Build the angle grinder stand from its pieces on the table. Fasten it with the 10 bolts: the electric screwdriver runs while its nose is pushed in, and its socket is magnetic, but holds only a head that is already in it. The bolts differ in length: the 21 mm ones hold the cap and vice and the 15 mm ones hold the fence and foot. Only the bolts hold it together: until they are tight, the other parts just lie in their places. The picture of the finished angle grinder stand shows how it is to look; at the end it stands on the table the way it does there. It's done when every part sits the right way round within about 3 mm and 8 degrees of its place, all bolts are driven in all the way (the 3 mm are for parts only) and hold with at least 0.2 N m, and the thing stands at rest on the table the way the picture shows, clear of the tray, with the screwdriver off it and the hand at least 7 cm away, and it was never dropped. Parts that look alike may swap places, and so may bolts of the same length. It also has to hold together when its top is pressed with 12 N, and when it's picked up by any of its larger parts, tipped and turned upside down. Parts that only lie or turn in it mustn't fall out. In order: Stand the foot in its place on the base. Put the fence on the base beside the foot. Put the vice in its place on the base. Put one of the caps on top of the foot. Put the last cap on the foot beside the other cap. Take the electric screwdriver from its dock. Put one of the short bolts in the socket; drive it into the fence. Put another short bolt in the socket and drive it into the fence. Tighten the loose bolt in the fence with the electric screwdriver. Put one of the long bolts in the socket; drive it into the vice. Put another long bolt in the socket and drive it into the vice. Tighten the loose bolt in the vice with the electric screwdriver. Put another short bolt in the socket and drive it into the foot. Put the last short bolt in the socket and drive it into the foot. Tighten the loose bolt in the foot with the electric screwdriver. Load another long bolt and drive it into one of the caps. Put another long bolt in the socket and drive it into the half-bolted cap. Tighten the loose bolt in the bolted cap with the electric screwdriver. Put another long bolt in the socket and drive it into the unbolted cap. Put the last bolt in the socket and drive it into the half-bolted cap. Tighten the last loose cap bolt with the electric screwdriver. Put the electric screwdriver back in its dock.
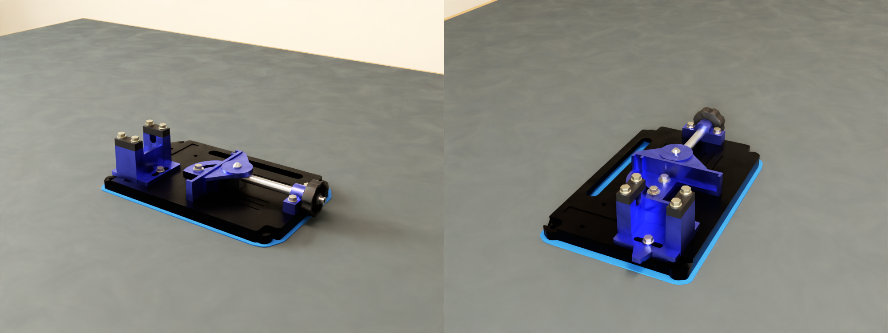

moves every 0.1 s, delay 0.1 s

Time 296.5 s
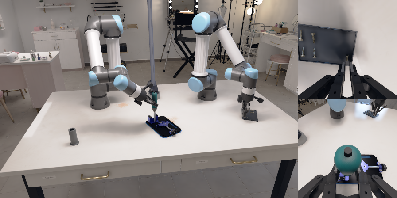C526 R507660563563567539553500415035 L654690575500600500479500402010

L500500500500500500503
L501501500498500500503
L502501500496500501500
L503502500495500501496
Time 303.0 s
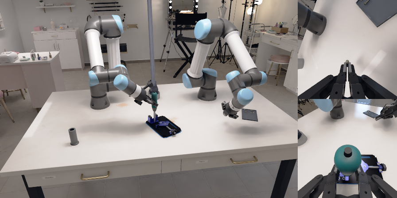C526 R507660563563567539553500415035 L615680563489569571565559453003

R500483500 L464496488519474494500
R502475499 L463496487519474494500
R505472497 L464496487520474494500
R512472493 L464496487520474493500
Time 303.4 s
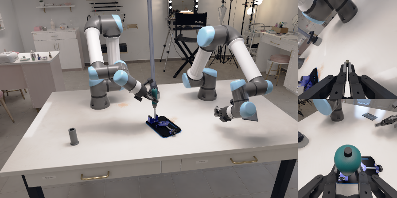C526 R508652563563567539553500415035 L601679557470552580580559491003

R520475487 L464497487519474493500
R528477481 L463497487519474493500
R533480476 L463496487519474493500
R537481473 L462496486519473493500
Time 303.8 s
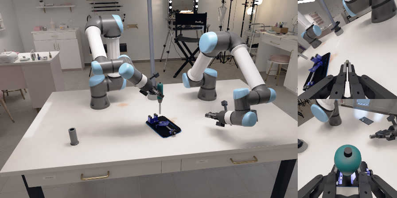C526 R520641555562568539553501415035 L583677551443532575580543542003

R537482474 L464496486518473493500
R537482475 L465497486518474493500
R537483476 L465496486518474493500
R535486479 L466496488517475493500
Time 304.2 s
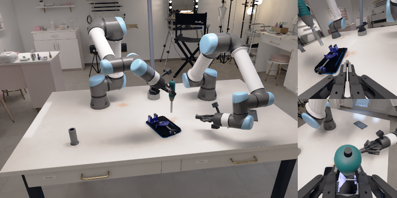C526 R534634547562568540553501415035 L570675545423522560564522573003

R529490484 L468497490515478494500
R522496491 L472499493511483496500
R516502497 L477500497506489497500
R512506502 L484501501502494499500
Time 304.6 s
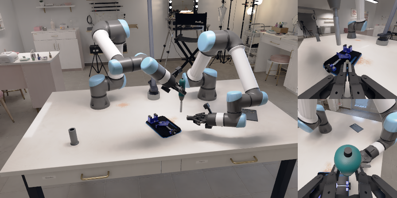C526 R547632541562567539553500415035 L556674542411518541542500591003

R509507504 L490502502500497500500
R507506503 L495501502
R504504502
R502501501
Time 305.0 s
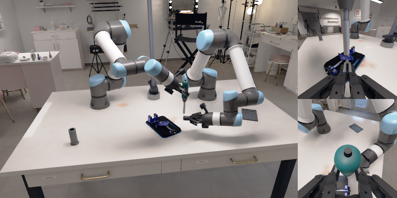C526 R550634543563567539553500415035 L553674542410518539539500592003

hold
hold
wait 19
R500501500
R499503500
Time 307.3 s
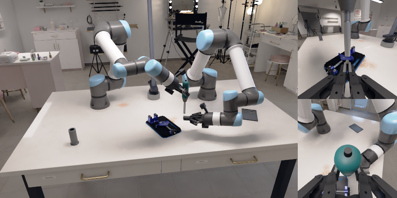C526 R550634543563567539553500415035 L553674542410518539539500592003

R499506499
R500507499
R500507500
R499505500
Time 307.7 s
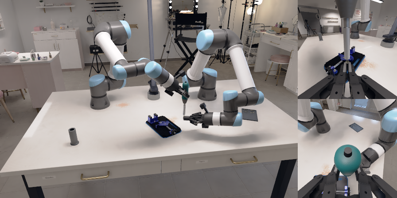C526 R550637543563567539553500415035 L553674542410518539539500592003

R499504500
R499503500
R500504500
R500505500
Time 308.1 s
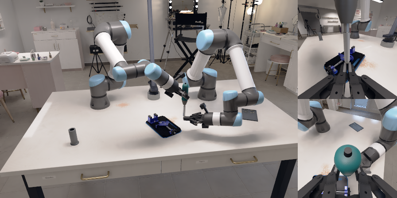C526 R550639543563567539553500415035 L553675542410518539539500592003

R500505500
R500505500
hold
hold
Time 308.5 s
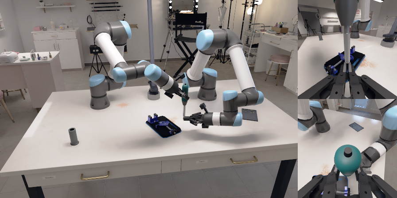C526 R550640543563566540553500415035 L553675542410518539539500592003

R500501500
R500500500
R500499500
R500499500
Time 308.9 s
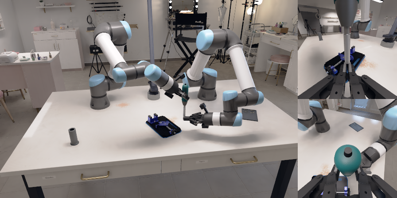C526 R550640543563567539553500415035 L553675542410518539539500592003

R500499500
hold
hold
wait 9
L500500500500500500514
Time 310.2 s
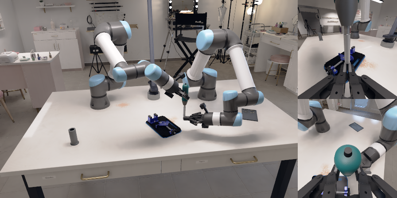C526 R550639543563567539553500415035 L553674542410518539539500592003

L500500500500500500508
hold
hold
hold
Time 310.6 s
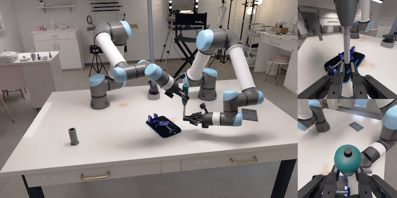C526 R550639543563567539553500415035 L553674542410518539539500592014

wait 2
L501500499
L503500499
L506499497
L510497495
R497499502 L516495496500500499500
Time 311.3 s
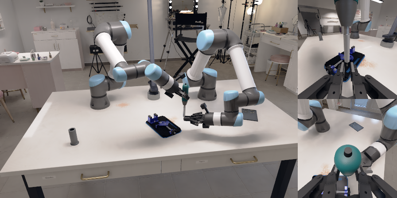C526 R550639543563567539553500415035 L555674541410518539539500592014

R492500504 L521495499499500497496
R483500510 L527496504498499494500
R474501517 L533498510497499491500
R468501521 L538501515495499488500
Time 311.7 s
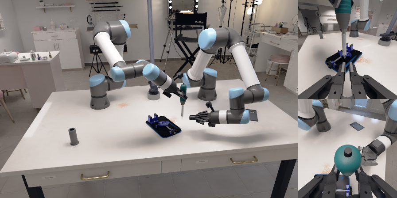C526 R546640545563567539553500415035 L563673542410523538539499592010

R465502522 L543505519494498485500
R465502522 L544506521494498483500
R465501523 L545506522494499483500
R466500523 L545506521494499483500
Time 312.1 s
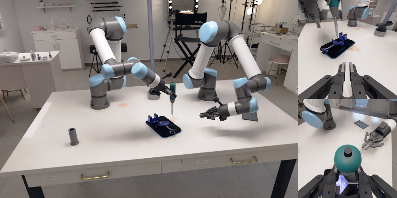C526 R532641554564567539552499415035 L581674550416542533535498594010

R466500522 L546506521494499483500
R465501521 L546505521494499483500
R465502521 L546506521494499483500
R467502521 L546507521494499483500
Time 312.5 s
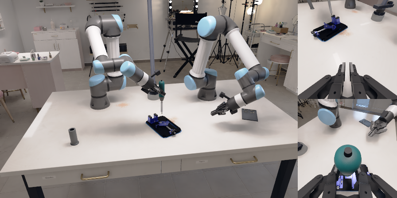C526 R514641564564567538552499415035 L603677561429566526532497595010

R471503519 L545507521494499483500
R479508514 L545506521495499483500
R489514508 L546505520495499482500
R496518503 L547506520494499482500
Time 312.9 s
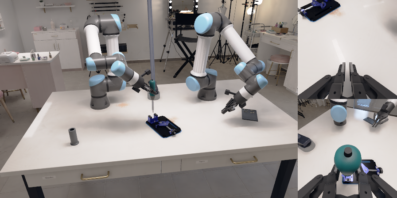C526 R503644570563567539552500415035 L622680571446582518528497596010

R499519500 L547506520494499483500
R500516500 L546506521495499483500
R500511500 L545506522495499483500
R499505500 L545506522494499483500
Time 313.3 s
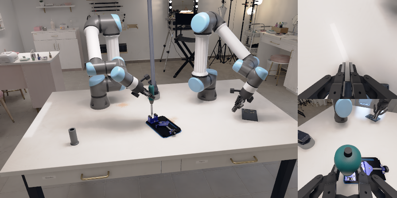C526 R503652571563567539553500415035 L642682581467594510525498597010

L546506523494499483500
L543506521495499483500
L539508517496499485500
L530510513497499488500
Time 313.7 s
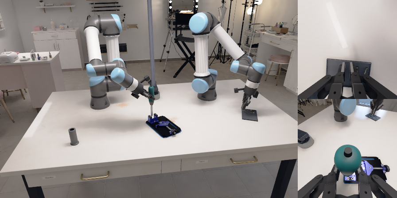C526 R503653571563567539553500415035 L661685591490599502523500597010

L521511509498499492500
L511510504499500495500
L505508501
L501504500
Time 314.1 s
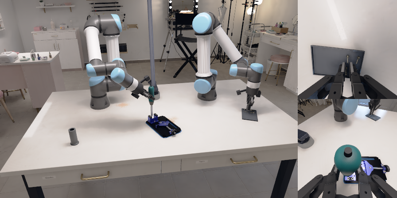C526 R503653571563567539553500415035 L668689594499600500522500598010

hold
hold
L500501500
hold
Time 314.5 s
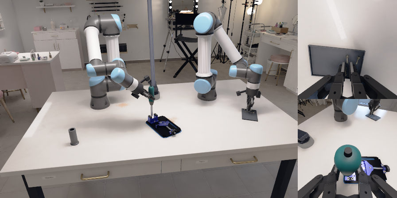C526 R503653571563567539553500415035 L669690594500600500522500598010

L500500500
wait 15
R500500500
R500501500
R500502500
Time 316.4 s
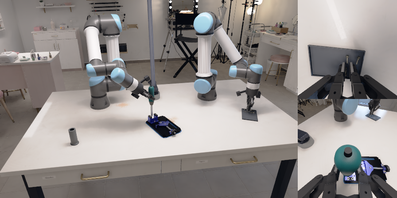C526 R503653571563567539553500415035 L669690594500600500522500598010

R499502500
R499502500
R499503500
R500503500
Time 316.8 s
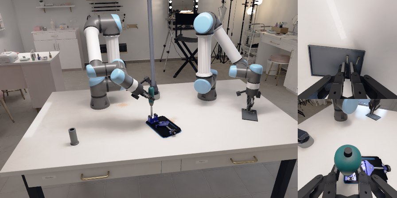C526 R502655571563567539553500415035 L669690594500600500522500598010

R500503500
R500503500
R499503500
R499502500
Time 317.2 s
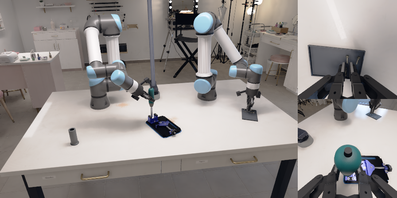C526 R503656571563567539553500415035 L669690594500600500522500598010

R500502500
R500502500
R500502500
R500502500
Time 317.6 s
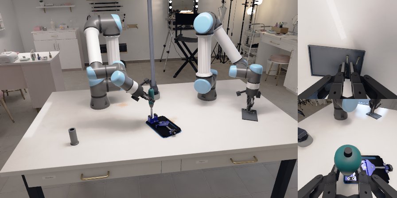C526 R502657571563567539553500415035 L669690594500600500522500598010

R500502500
R500502500
R500502500
R500502500
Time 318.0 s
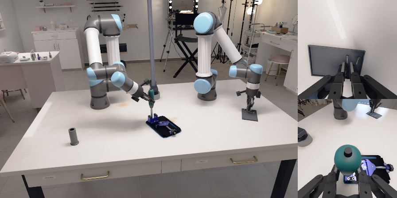C526 R503659571563567539553500415035 L669690594500600500522500598010

R500502501
R500499500
hold
hold
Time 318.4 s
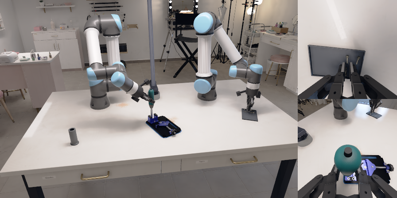C526 R503658571563567539553500415035 L669690594500600500522500598010

hold
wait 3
R499500500
R499502500
R500504500
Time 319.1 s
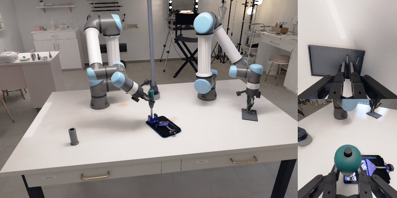C526 R502659571563567539553500415035 L669690594500600500522500598010

R500504500
hold
R500503501
hold
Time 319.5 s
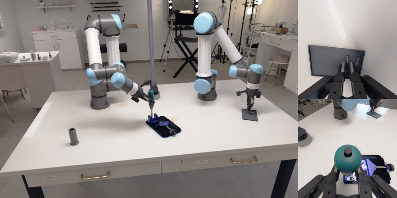C526 R502659571563567539553500415035 L669690594500600500522500598010

R500503500
R500503500
hold
R500503501
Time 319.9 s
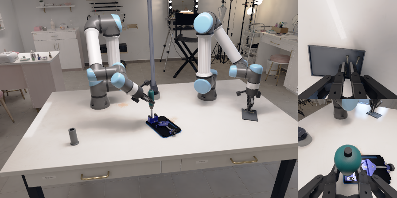C526 R502660571563567539553500415035 L669690594500600500522500598010

hold
R500503501
hold
R500503500
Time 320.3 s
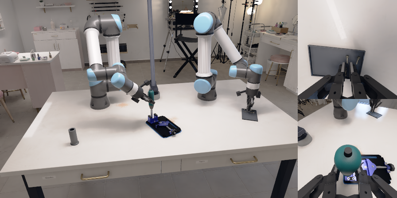C526 R502660571563567539553500415035 L669690594500600500522500598010

hold
R500503501
R500503501
hold
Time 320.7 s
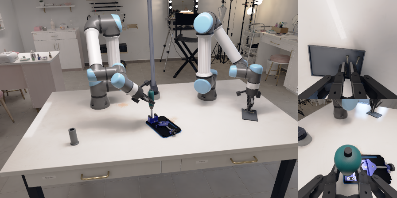C526 R502660571563567539553500415035 L669690594500600500522500598010

R500503500
hold
R500503501
R500503501
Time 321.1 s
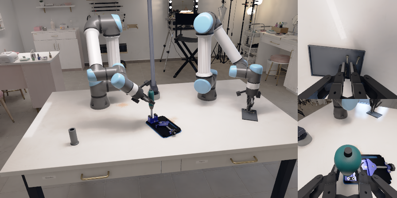C526 R502660571563567539553500415035 L669690594500600500522500598010

hold
hold
R500503501
hold
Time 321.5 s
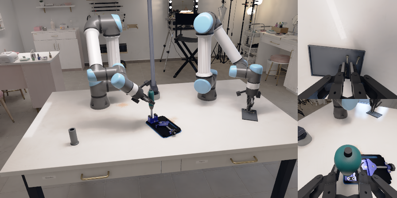C526 R502660571563567539553500415035 L669690594500600500522500598010

R500503500
R500503500
hold
R500503501
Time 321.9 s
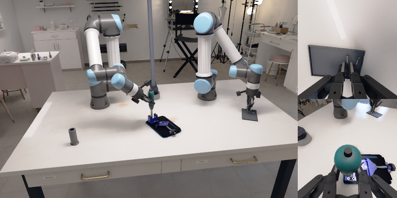C526 R502661571563567539553500415035 L669690594500600500522500598010

hold
hold
hold
hold
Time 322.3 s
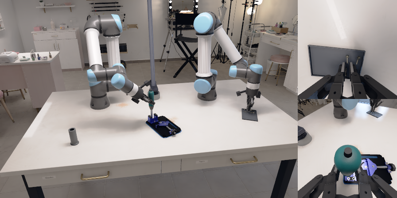C526 R502661571563567539553500415035 L669690594500600500522500598010

hold
hold
hold
R500499500
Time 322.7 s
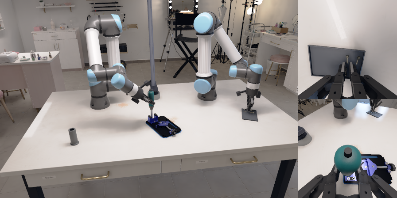C526 R502661571563567539553500415035 L669690594500600500522500598010

R500494501
R500487501
R501479500
R503477494
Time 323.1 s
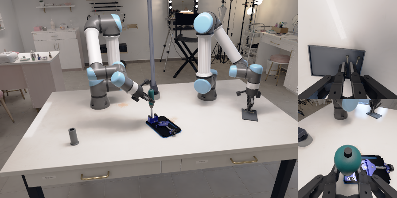C526 R503657571563567539553500415035 L669690594500600500522500598010

R505481489
R508490484
R510499481
R507508486
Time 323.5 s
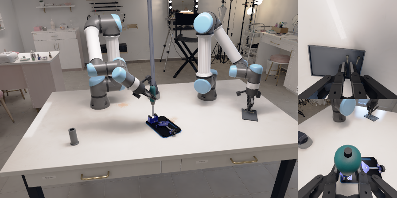C526 R506651565563567539553500415035 L669690594500600500522500598010

R503514493
R501514498
R500509499
R500504500
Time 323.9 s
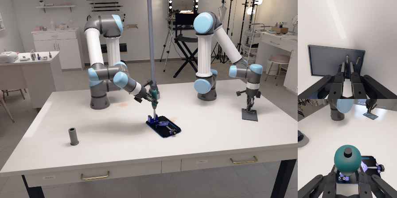C526 R507656563563567539553500415035 L669690594500600500522500598010

hold
hold
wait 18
R499500500
R499502500
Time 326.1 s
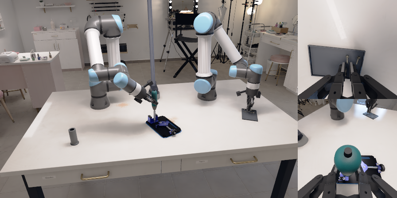C526 R507657563563567539553500415035 L669690594500600500522500598010

R499503500
R500504500
R500504500
R500504500
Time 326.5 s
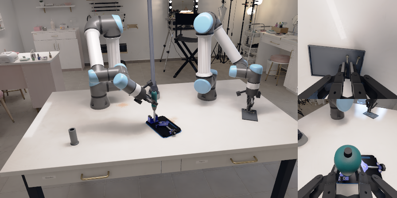C526 R507659563563567539553500415035 L669690594500600500522500598010

R499504500
R500504500
R500503500
hold
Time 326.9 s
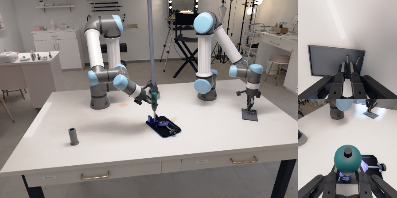C526 R507659563563567539553500415035 L669690594500600500522500598010

R499503500
R500502500
R500503500
hold
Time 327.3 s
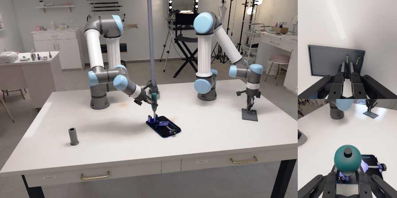C526 R507660563563567539553500415035 L669690594500600500522500598010

R499503501
hold
R500503500
R500503500
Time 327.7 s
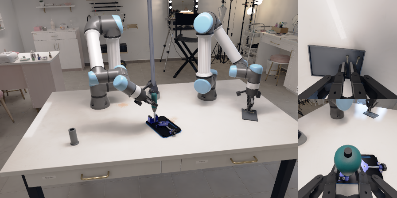C526 R507660563563567539553500415035 L669690594500600500522500598010

hold
hold
R500503501
hold
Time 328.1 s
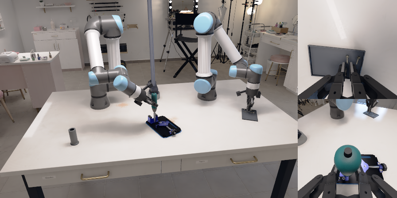C526 R507661563563567540553500415035 L669690594500600500522500598010

R499503500
hold
hold
hold
